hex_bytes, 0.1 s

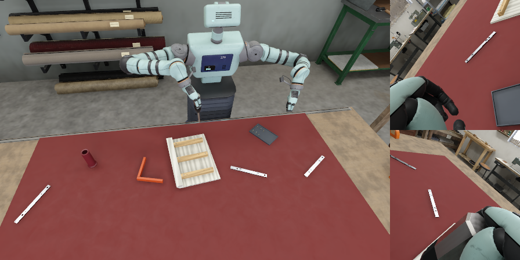R 18 712 806, 21 97 15, 46 3 -88, 25, tips 12 17 104, 18 56 106, 3 52 106. L 521 797 862, 0 100 0, 22 0 98, 2, tips 14 -28 91, 15 -51 92, 5 -36 63. Base. Camera 981, 1 75 66, 100 -1 0

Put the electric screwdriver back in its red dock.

72E8347927E47E383AE078008008008008008008008008007FC80E722800800800F7A800800800800800800800800800800800800
